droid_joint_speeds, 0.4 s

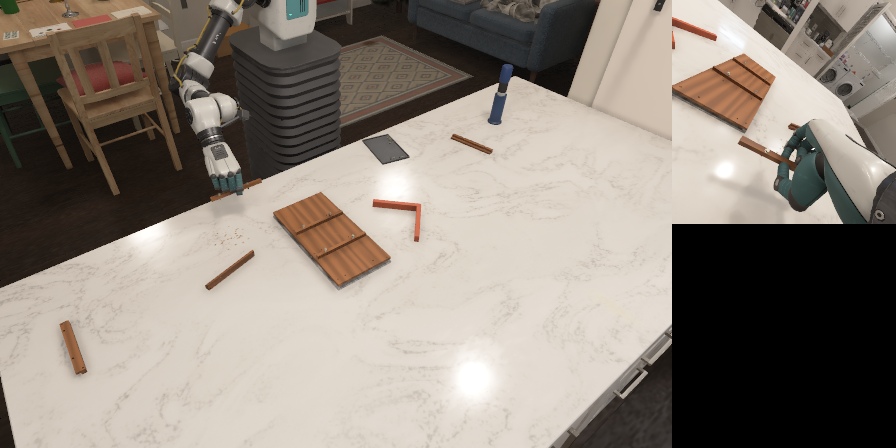R joints 18 48 92 42 -60 10, 544 -505 71, 13 0 -99, 98 -13 13, 0, tips 17 36 106, 19 55 108, 7 45 64, -10 42 57, -21 41 52. Torso joints 276. Base. Camera 1486 -855 832, -60 43 -67, 59 81 -1

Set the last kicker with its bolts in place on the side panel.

[0.01, -0.11, -0.11, -0.05, 0.07, -0.10, 1.00, 0.000, 0.000, 0.000, 0.000, 0.000, 0.000, 0.000, 0.000, 0.000, 0.000, 0.000, 0.000, 0.000, 0.000, 0.000, 0.000, 0.000, 0.000, 0.000]
